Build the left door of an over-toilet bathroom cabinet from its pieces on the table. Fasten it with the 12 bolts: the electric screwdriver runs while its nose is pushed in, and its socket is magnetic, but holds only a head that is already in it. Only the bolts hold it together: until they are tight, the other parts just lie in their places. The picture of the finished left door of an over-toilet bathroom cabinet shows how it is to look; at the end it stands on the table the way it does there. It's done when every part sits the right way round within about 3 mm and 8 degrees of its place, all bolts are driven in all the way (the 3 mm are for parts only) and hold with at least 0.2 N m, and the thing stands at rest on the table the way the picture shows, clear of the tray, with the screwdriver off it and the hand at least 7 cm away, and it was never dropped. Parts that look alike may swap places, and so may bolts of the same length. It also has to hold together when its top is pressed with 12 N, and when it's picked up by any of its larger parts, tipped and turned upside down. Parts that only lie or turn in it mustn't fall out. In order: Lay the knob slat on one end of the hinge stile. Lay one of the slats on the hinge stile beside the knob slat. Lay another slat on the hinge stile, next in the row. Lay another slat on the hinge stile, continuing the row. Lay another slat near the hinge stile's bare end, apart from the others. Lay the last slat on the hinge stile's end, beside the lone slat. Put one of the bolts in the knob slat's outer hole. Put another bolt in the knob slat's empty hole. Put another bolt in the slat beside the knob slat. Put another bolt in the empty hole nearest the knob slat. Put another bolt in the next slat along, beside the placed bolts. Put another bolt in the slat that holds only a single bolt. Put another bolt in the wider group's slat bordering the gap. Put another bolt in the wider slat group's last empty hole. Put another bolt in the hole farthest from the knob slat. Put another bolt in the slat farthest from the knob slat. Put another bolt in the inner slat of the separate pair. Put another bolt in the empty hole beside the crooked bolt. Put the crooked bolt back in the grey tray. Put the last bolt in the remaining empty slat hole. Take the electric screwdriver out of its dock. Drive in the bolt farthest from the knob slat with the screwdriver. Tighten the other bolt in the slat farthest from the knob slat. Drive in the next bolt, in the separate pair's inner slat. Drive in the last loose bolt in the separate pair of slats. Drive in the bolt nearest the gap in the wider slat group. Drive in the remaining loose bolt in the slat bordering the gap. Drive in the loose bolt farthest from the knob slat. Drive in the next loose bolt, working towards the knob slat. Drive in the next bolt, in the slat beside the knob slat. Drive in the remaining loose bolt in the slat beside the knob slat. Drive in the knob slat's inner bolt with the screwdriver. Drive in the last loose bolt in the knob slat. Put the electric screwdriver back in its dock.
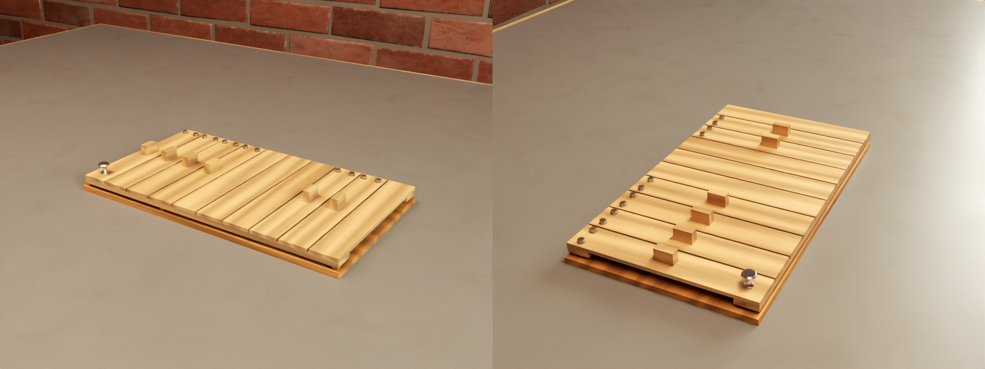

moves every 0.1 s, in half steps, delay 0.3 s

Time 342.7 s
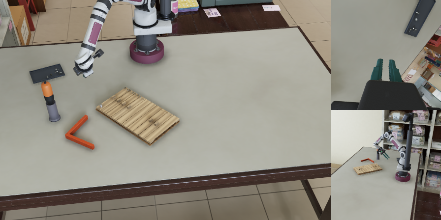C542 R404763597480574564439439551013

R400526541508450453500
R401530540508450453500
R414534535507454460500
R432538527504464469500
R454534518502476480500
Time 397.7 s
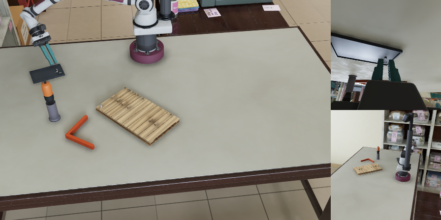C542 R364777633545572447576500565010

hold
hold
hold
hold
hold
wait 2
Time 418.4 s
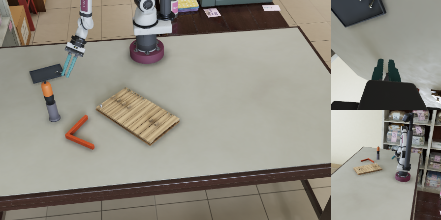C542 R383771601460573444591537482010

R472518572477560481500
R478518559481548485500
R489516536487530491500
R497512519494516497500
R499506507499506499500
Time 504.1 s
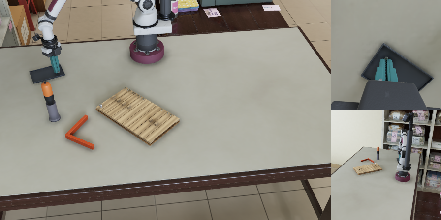C542 R368782623500600501443501418002

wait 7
R500500500500500500514
R500500500500500500508
hold
hold
hold
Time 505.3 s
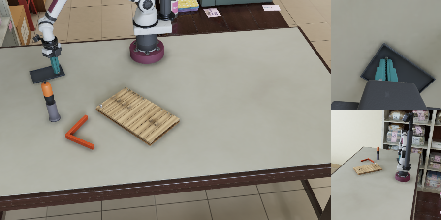C542 R368783623499600501443501418003

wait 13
R500498500
R500492500
R501486499503500503500
R506478497509500511500
R507474495515500519500
R508482494521500527500
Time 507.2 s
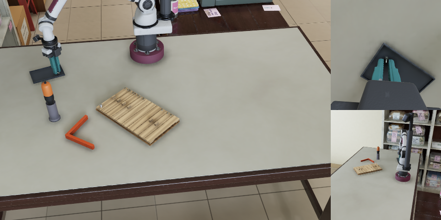C542 R368782623499600501443501418009

R511492494524500530500
R512496492522500529500
R510498493520500529500
R510498493521500530500
R511498494523500532504
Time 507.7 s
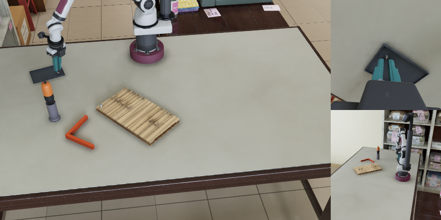C542 R370778622480597516443502418009

R511500494524500536500
R510502493523500537500
R507500490517500532500
R504500493511500521500
hold
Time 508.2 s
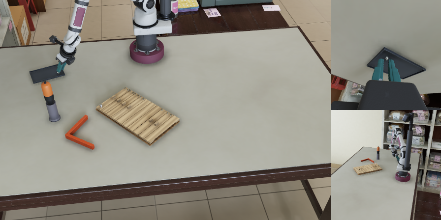C542 R373777621454582534443502418013

R500500500503500503500
hold
hold
hold
hold
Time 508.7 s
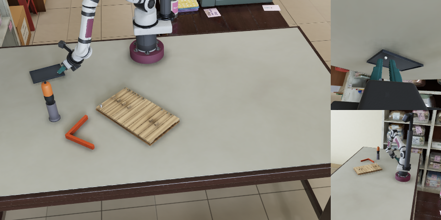C542 R374777619441570541443500418013

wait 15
R499500501
R496504504500498500500
R492508509
R484514512500496500500
R479516514
R482512511500496500500
R490508507
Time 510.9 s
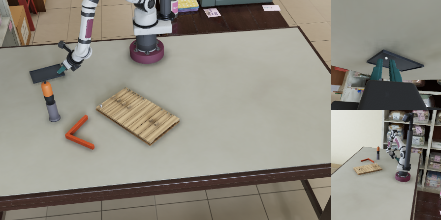C542 R373778620441570541444501417013

R497506503
R497506500
hold
R500504500
R500504500500500500487
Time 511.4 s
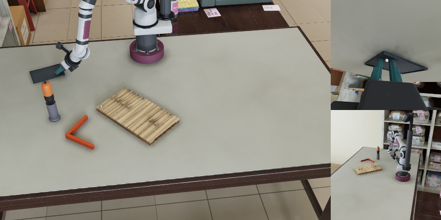C542 R369781622440570539446501416013

hold
hold
R500504503499500499500
hold
hold
hold
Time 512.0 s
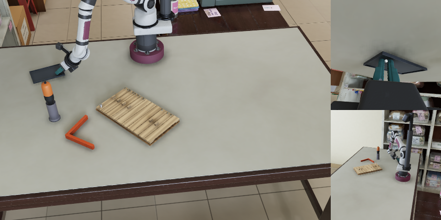C542 R369782622440570539446500416006

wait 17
R501500501
R501494501
R511476500501502496500
R525460496501504493500
R556456489501508482500
R586458484502510472500
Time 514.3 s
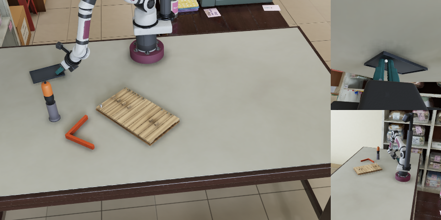C542 R369781623440570539446500416006

R604464476500512467500
R609474473497512465500
R612480467494510465500
R613484463493510464500
R611486458490510464500
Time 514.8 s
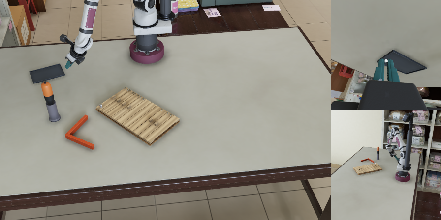C542 R386770619455579542442510419006

R610488454489508465500
R608490450486506465500
R605492447484506467500
R604492443482506470500
R602492442480506471500
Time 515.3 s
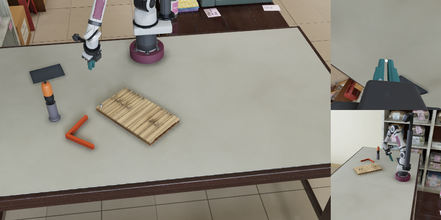C542 R415766609483591538440522423006

R601494438479506470500
R601496435478506471500
R598496432476506473500
R596498431475506474500
R596500428473508476500
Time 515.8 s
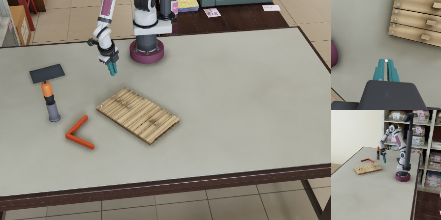C542 R443764594509597524443524422006

R595502427472508477500
R592504424468508479500
R590504423467510480500
R584506423470510483500
R576510426470510486500
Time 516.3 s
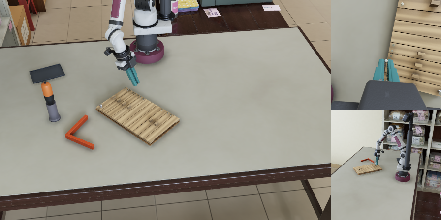C542 R468764575529596502443519420006

R565516435473512488500
R554522447476512491500
R539532460481508494500
R524540473487506496500
R512534487
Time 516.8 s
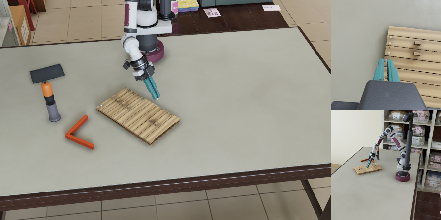C542 R489767556540588475438506422006

R504522496
R500512500
hold
hold
hold
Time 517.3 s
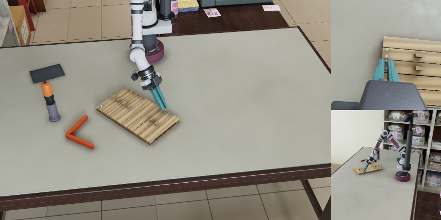C542 R495775549541584465434501424006

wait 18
R500502500
R499504499
R499506499
R499506499
R499506499
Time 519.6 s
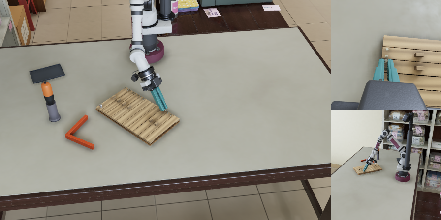C542 R495776549541584465434501425006

R500506500
hold
R501502499
hold
R500502500
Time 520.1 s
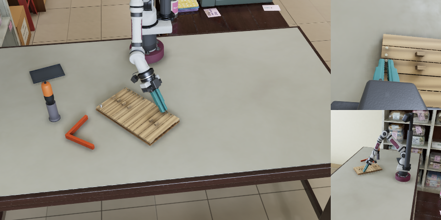C542 R495778549541584465434501425006

hold
hold
hold
hold
hold
hold
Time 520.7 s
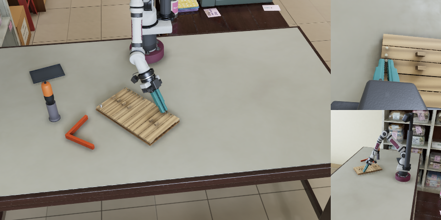C542 R495778549541584465434501425006

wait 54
R501500499500500500514
R500500500500500500504
R500500500
hold
hold
hold
hold
hold
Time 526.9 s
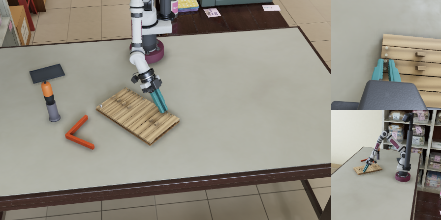C542 R495778549541584465434501425010

hold
hold
hold
hold
hold
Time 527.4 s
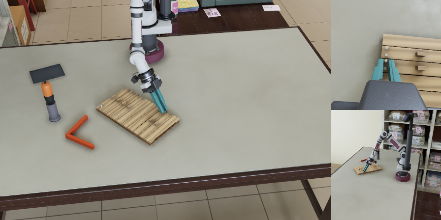C542 R495778549541584465434501425010

hold
hold
hold
hold
hold
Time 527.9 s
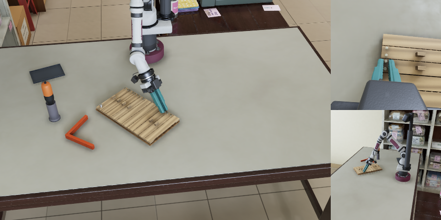C542 R495778549541584465434501425010

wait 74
R499498501
R497492503
R489480506500502500500
R479464511500504500500
R461450513503512500500
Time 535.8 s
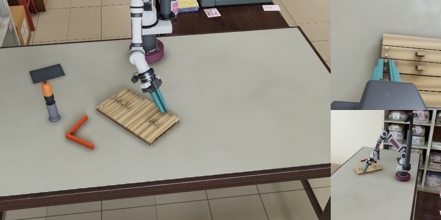C542 R495778549541584465434501425010

R442440510506520500540
R424436506509530502540
R414436502511536502540
R409440498511540502540
R404446496511542502530
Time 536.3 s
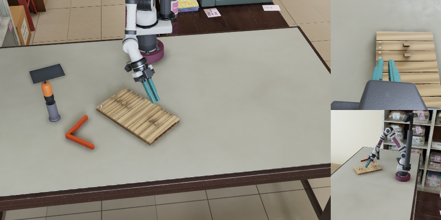C542 R485765552537585462426502433010

R401450496511544502500
R401454496511546502500
R402456494510548501500
R401456493510548501500
R398458493511548502500
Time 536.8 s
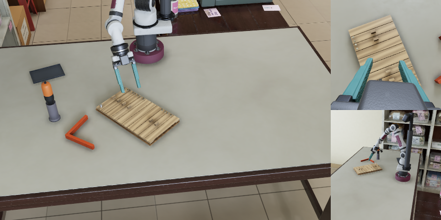C542 R460750552521589460407506465056

R396458492511550502500
R396460492510550501500
R395464490509548502500
R395466487509548502500
R395470487509548502500
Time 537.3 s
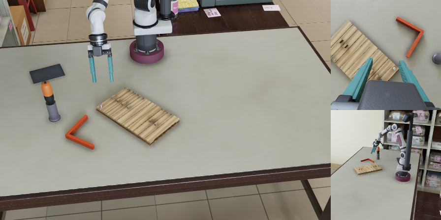C542 R433738550504593463401508509056

R396472489509548502500
R399476489506546503500
R403480490506542503500
R409486490506538503500
R417494489504536504500
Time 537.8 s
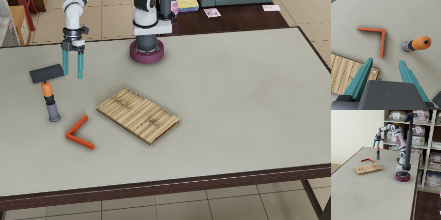C542 R406730548490596472414505550056

R425502490503532503500
R439514493503526503500
R452530494502520504500
R470532494500512503500
R487522496
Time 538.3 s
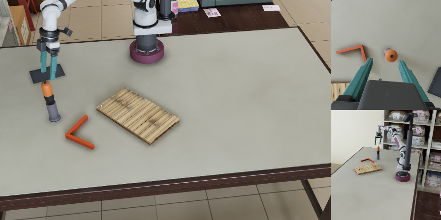C542 R384728546482597482434502575056

R496510499
hold
hold
hold
hold
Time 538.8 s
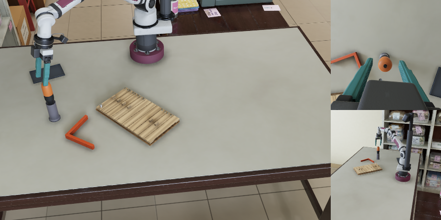C542 R378734545479596484440501580056

hold
hold
R500502500
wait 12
R500506500
R503516500
R504532501
R503548503
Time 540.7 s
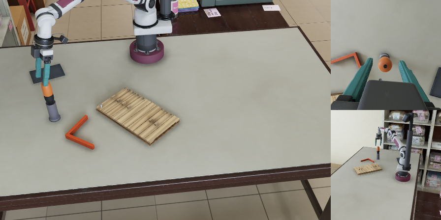C542 R378734545479596484440501580056

R501558501
R501562501
R500562500
R500560500
R500544500
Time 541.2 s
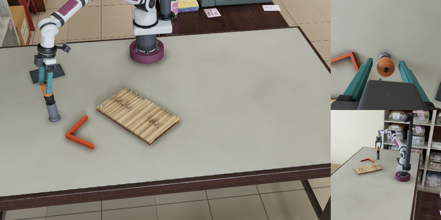C542 R379746545479596484440500580056

R500526500
hold
R500502500
hold
R500500500500500500460
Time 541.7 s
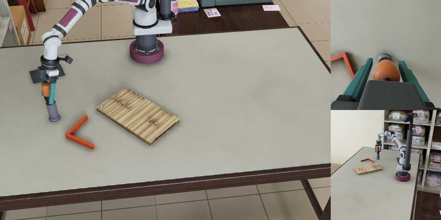C542 R379757545479596484440500580056

R500500500500500500460
R500500500500500500460
R500500500500500500460
R500500500500500500490
R500500500500500500490
R500500500500500500490
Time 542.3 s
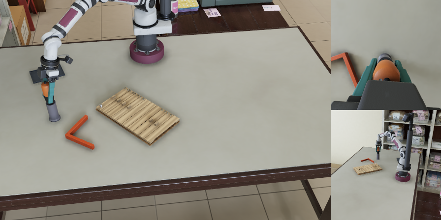C542 R379757545479596484440500580037

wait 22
R500494500
R501484499
R501464499
R500444500
R500422500
R500404500
R511398500500502500500
R527402500501506499500
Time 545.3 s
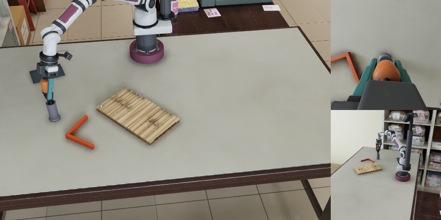C542 R379751545479596484440500580037

R552422499501512496500
R581454498503518494500
R602478498503520494500
R609490500503522494500
R610496501503522494500
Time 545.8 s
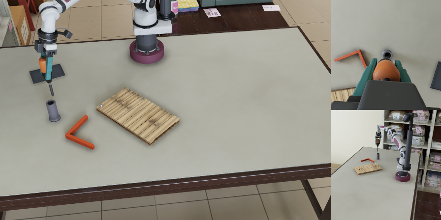C542 R385726545480597485443501582037

R609502500503522494500
R609506500503520494500
R609508502503520494500
R609510502504518496500
R610512501503518497500
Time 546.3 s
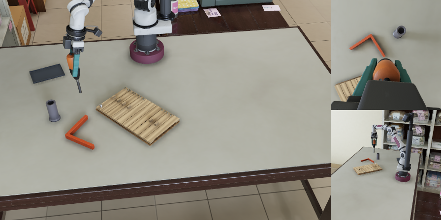C542 R413724545481598490461501592037

R612514499503518500500
R610516501503516500500
R609520500503516500500
R608520501501516501500
R608522501501514501500
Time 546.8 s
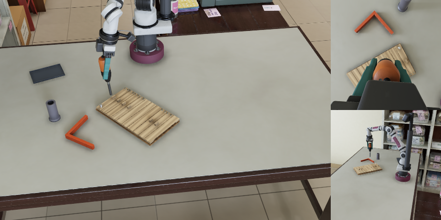C542 R442727545481598496477500597037

R606524500499514501500
R605528498499514501500
R603532500499514504500
R600540500499514504500
R596546499497514503500
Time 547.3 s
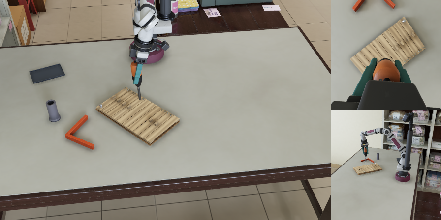C542 R471733545478597500491498600037

R581550498497512503500
R555552499497508503500
R531544499
R514528499
R504514501
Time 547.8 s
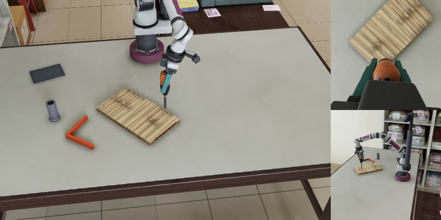C542 R496744545473596501503500600037

hold
hold
hold
hold
hold
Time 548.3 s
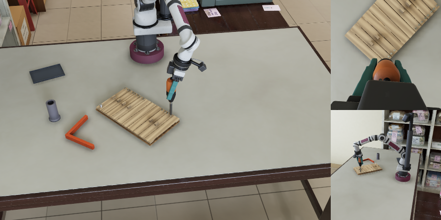C542 R500751545473596501505501600037

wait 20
R499502501
R497504503
R497506503
R499506501500500497500
R500506500
R500506500
R500510500
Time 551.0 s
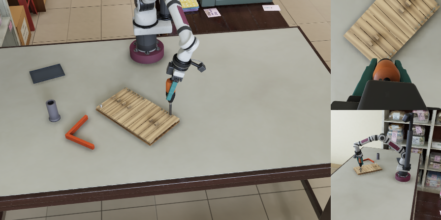C542 R499752545473596501505501600037

R500510500
R500510500
hold
hold
hold
